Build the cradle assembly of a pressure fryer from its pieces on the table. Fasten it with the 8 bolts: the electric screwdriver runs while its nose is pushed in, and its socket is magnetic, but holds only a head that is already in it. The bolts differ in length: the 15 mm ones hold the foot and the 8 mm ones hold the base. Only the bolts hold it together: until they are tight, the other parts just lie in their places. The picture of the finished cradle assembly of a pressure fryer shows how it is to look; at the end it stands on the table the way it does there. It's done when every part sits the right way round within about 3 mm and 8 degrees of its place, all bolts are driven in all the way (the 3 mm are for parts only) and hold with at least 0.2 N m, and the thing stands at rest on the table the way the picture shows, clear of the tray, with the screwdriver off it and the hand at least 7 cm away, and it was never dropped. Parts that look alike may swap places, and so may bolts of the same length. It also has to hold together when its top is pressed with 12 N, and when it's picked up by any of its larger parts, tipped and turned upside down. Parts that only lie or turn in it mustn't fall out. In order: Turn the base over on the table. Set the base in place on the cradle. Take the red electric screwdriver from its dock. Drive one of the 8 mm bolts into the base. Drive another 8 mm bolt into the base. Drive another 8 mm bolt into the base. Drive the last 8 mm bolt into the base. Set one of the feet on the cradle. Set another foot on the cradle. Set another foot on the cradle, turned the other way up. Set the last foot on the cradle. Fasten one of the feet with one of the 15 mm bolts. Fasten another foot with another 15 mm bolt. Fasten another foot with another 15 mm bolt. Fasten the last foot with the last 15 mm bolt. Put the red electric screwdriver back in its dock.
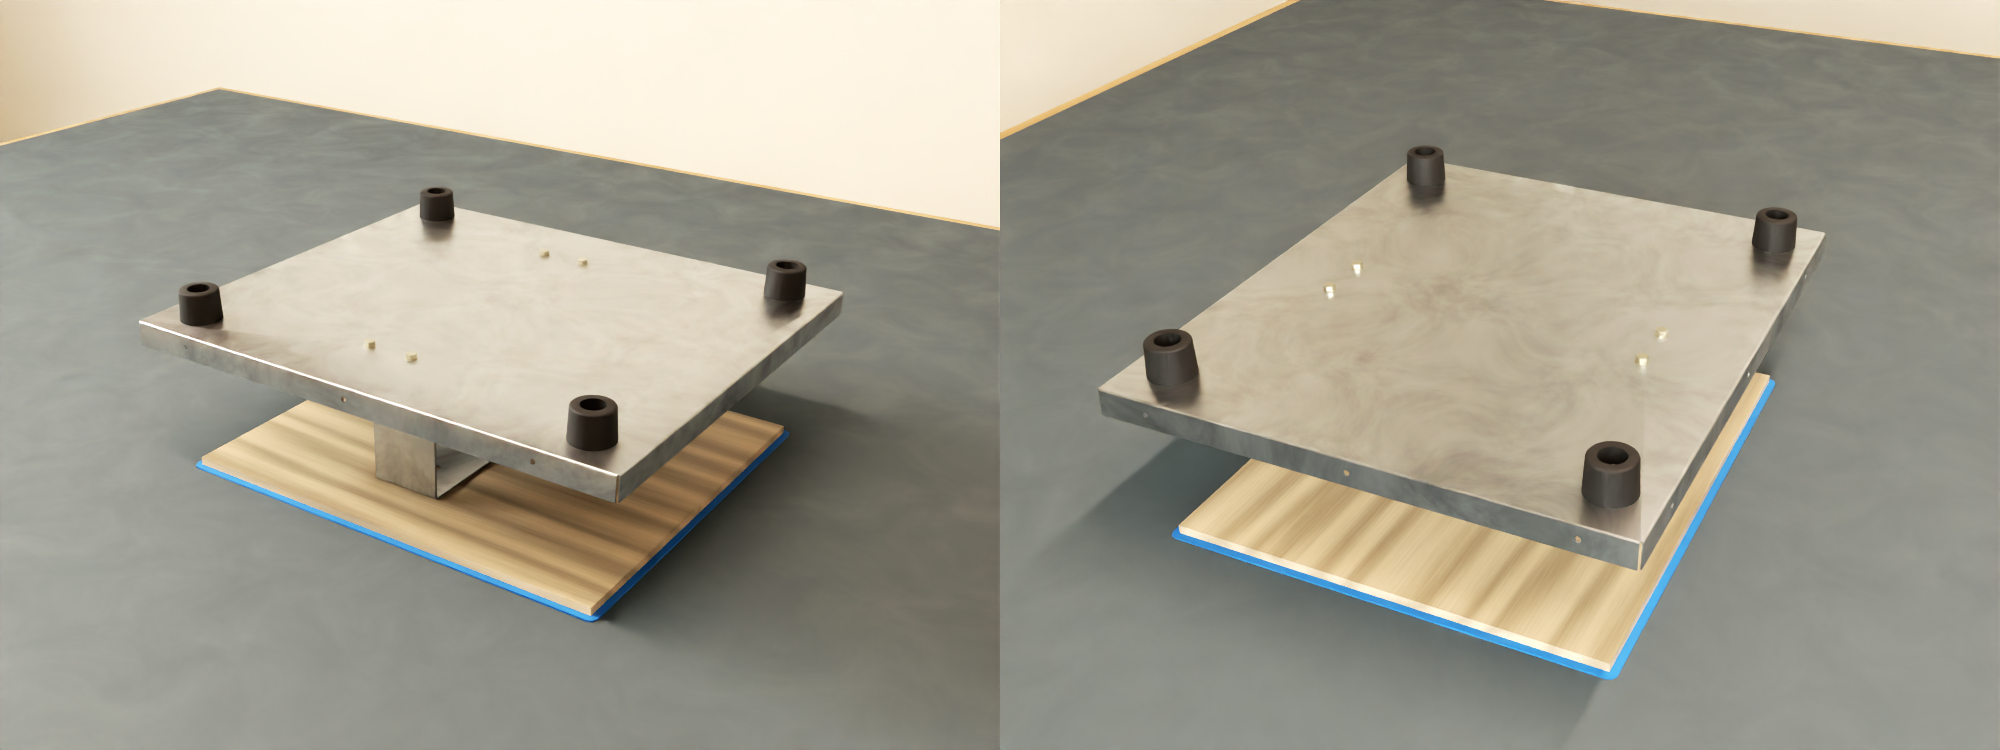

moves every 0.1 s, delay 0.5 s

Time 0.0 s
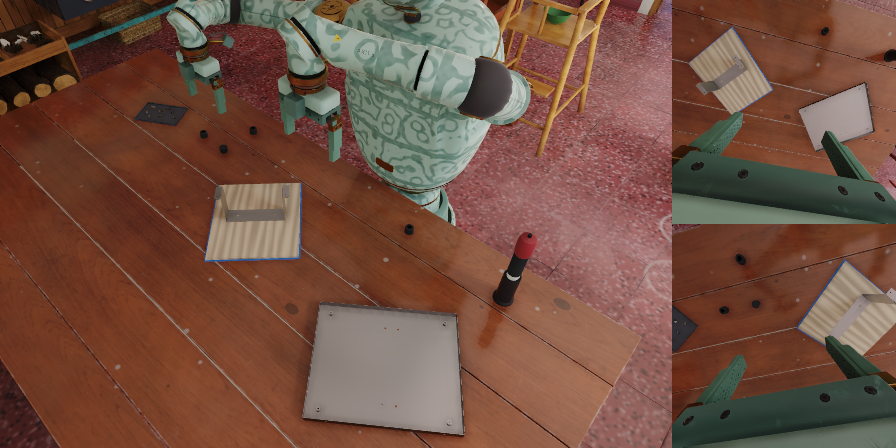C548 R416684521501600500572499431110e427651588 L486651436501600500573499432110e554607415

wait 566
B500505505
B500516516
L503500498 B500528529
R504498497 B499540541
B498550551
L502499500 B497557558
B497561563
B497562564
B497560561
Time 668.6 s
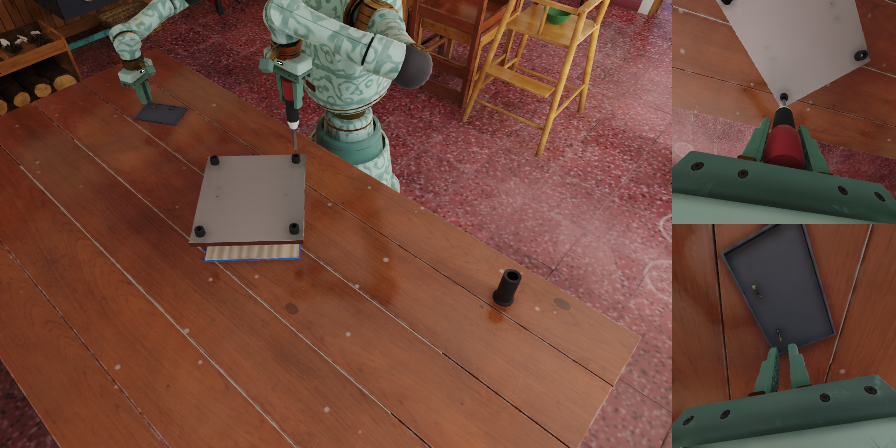C548 R340737604501600500458500409014e380670662 L471674505499600500424499565037e538640488

hold
hold
hold
hold
hold
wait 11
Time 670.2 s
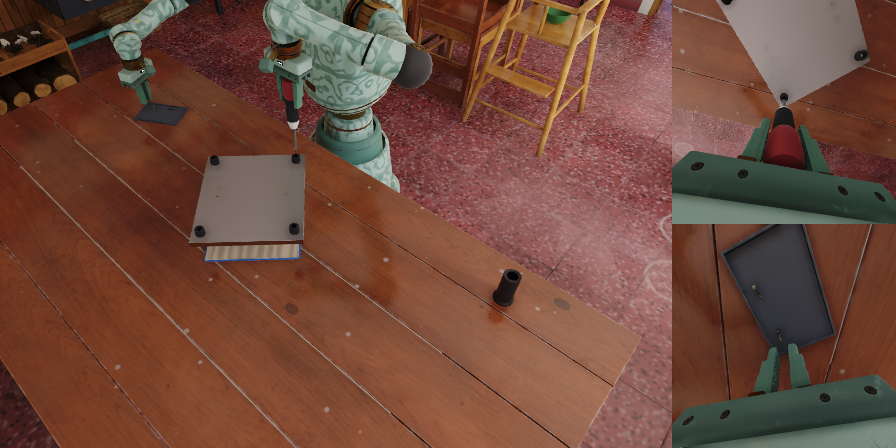C548 R340737604501600500458500409014e380670662 L471674505499600500424499565037e538640488

hold
hold
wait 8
R503500499e501505501 L501501500
R507502497500501500500 L501504500
R511504497 L500506500
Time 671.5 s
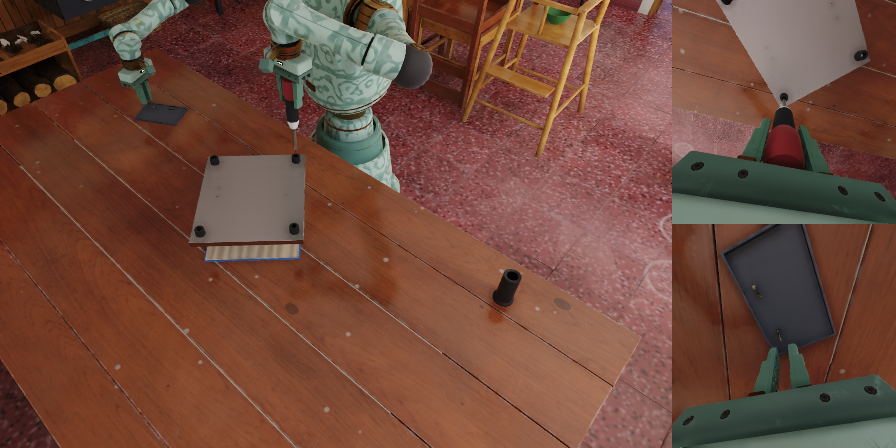C548 R340737604501600500458500409014e380670662 L471674505499600500424499565037e538640488

R512504497500502500500 L500506500
R511504497 L501504501
R510504496500502500500 L501501501
R507505497 L500500501
R504505499
R502506500 L501499501
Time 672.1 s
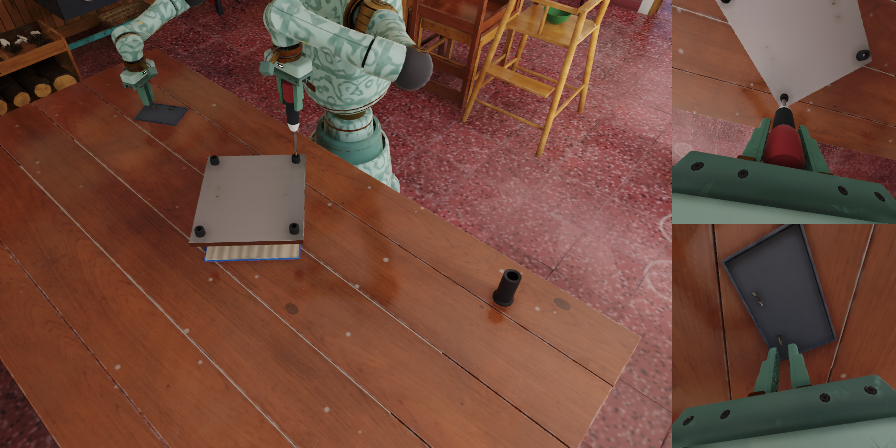C548 R343739603501600500457500410014e381672663 L470677505499600500424499565037e539641488

R501505500 L501499500
R501503500
L500500501
L500500501
L500500501
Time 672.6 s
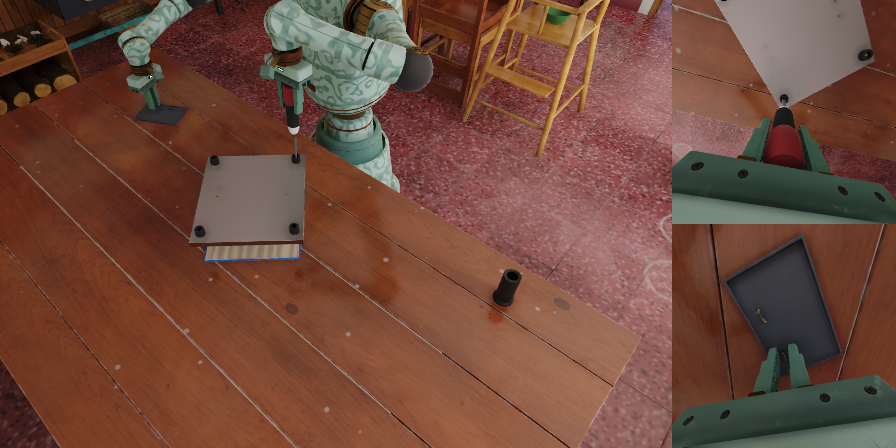C548 R347741601501600500455500411014e381674663 L470678505499600500424499565037e539641488

hold
hold
hold
hold
hold
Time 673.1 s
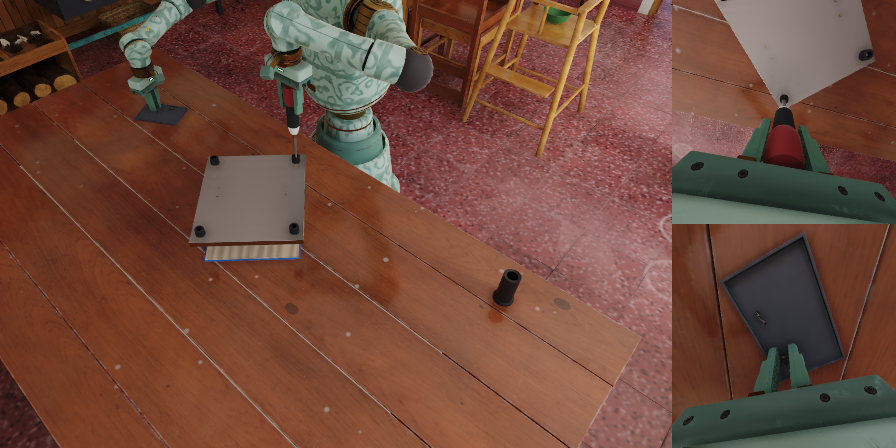C548 R347743601501600500455500411014e381674663 L470678505499600500424499565037e539642488

hold
hold
hold
hold
hold
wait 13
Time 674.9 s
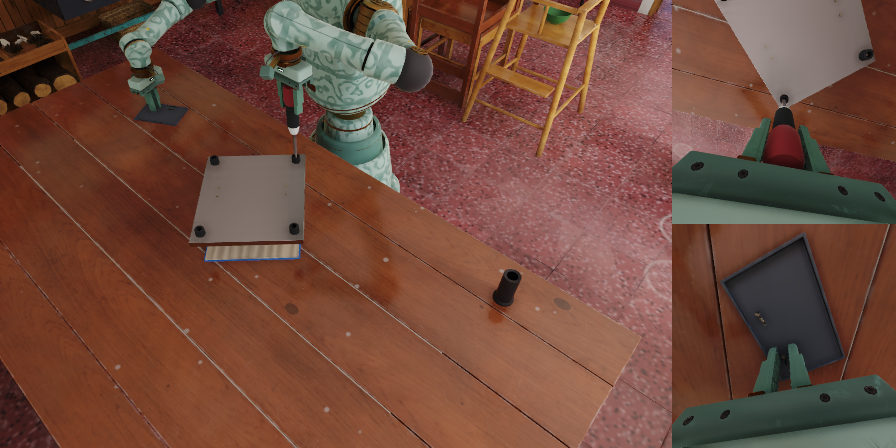C548 R347743601501600500455500411014e381674663 L470678505499600500424499565037e539642488

hold
hold
hold
hold
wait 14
L500500500
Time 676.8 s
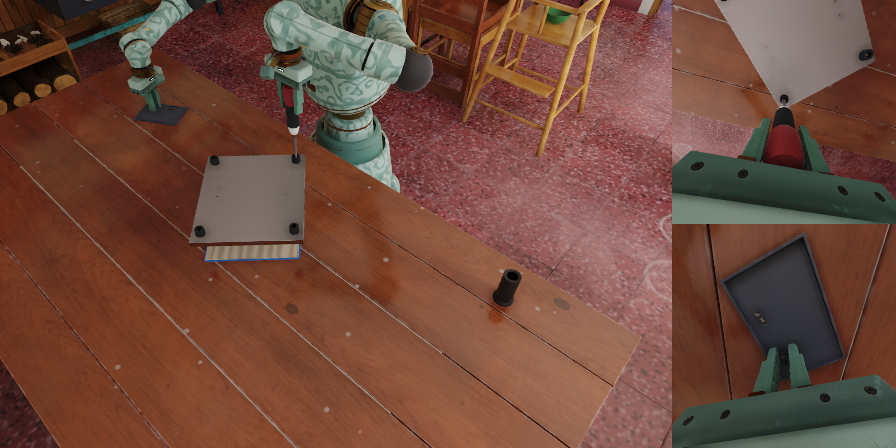C548 R347743601501600500455500411014e381674663 L470678505499600500424499565037e539642488

L500499500
L500497501
L500497501
hold
L500499500
L500500500
hold
L501499501
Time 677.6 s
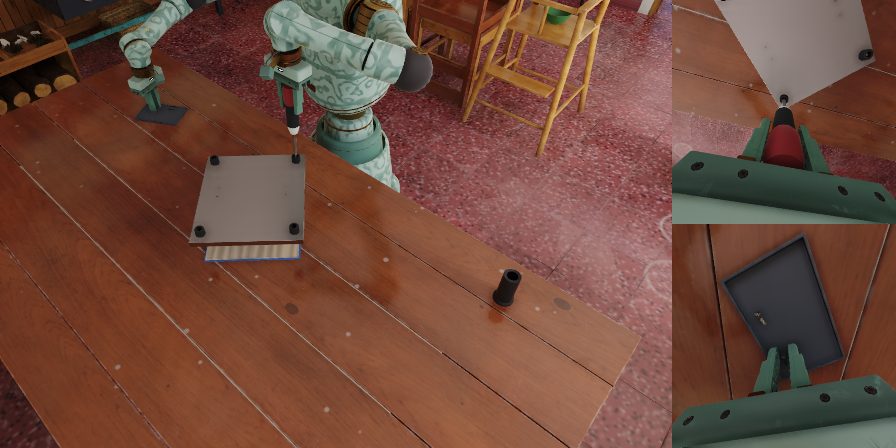C548 R347743601501600500455500411014e381674663 L470678505499600500424499565037e539642488

L501499501
hold
hold
hold
hold
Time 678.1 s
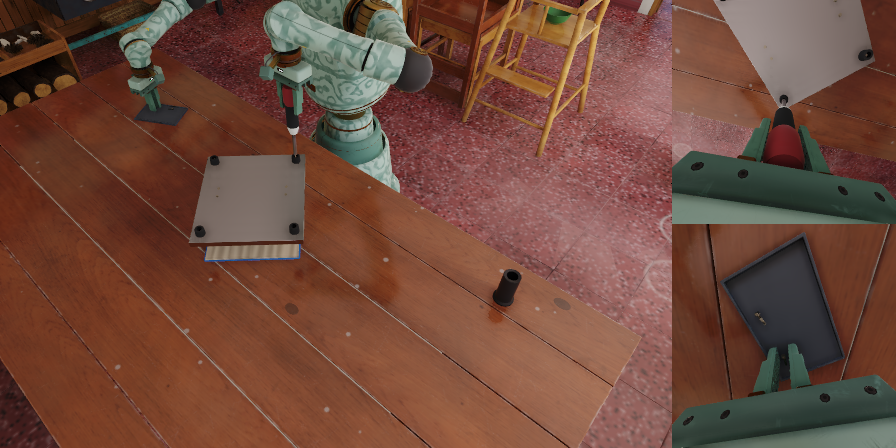C548 R347743601501600500455500411014e381674663 L470678505499600500424499565037e539642488

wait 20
L500499501
L500500501
L501501501
L501501501
L501501501
L501501501
L501501500
L501500499
L501499499
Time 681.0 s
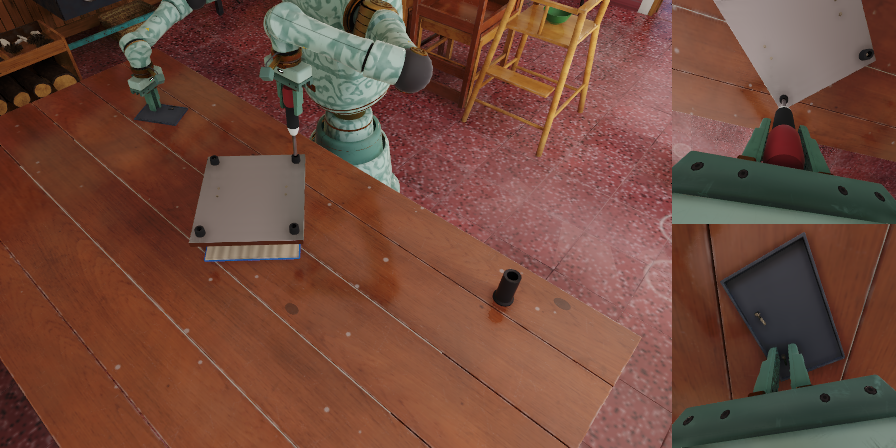C548 R347743601501600500455500411014e381674663 L470679505499600500424499565037e539642488

L501499501
L501499503
L500499503
L498500501
hold
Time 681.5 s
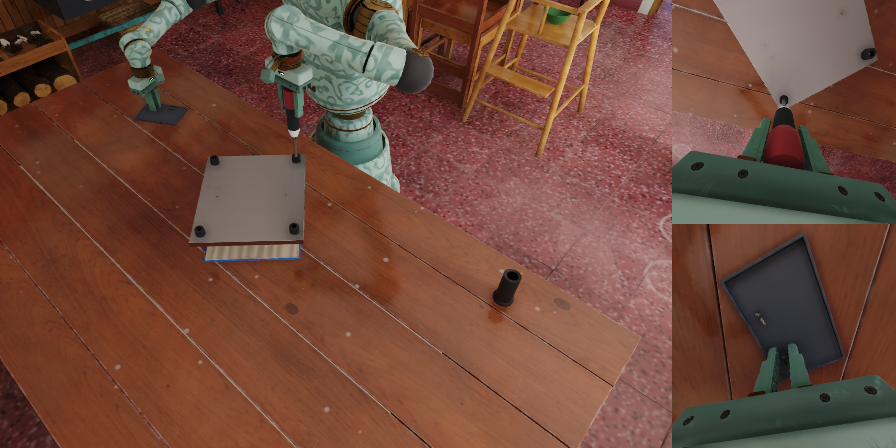C548 R347743601501600500455500411014e381674663 L471680505499600500424499565037e539643488

L500500498
L502500499
hold
hold
L500500501
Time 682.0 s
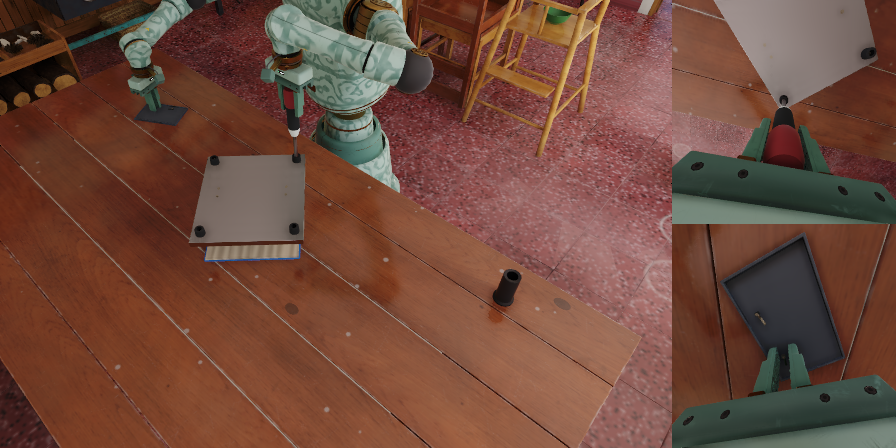C548 R347743601501600500455500411014e381674663 L470680505499600500424499565037e539642487

hold
L500501501
hold
hold
hold
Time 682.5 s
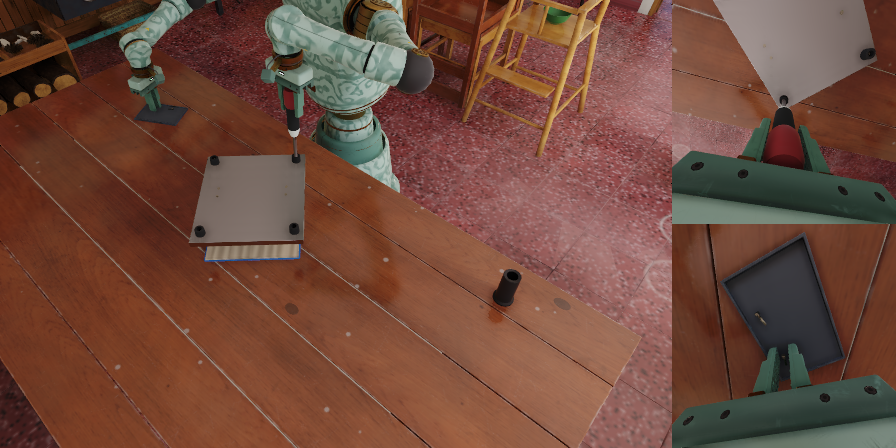C548 R347743601501600500455500411014e381674663 L471680505499600500424499565037e539643488

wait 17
L501501501
R500500500500500500497 L501503501
L500504501
R500500500500500500497 L500504501
L500504501
R500500500500500500497 L501505500
